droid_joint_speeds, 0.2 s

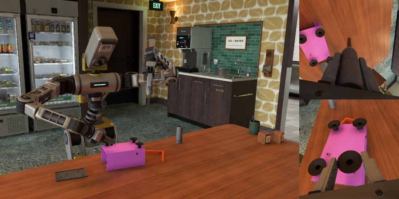R joints 76 50 -95 92 -37 51 -85, 444 -81 925, -10 85 -51, 99 12 0, 44. L joints 102 48 -64 109 -86 90 122, 457 140 1190, 45 -34 -83, 71 -43 56, 32. Torso joints 408. Base. Camera 1692 -629 1411, -83 52 -20, 53 85 2

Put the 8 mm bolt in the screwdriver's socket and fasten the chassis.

[-0.02, 0.01, 0.02, -0.01, 0.03, 0.00, -0.02, 0.67, 0.00, 0.00, 0.00, 0.00, 0.00, 0.00, 0.00, 0.80, 0.000, 0.000, 0.000, 0.00]
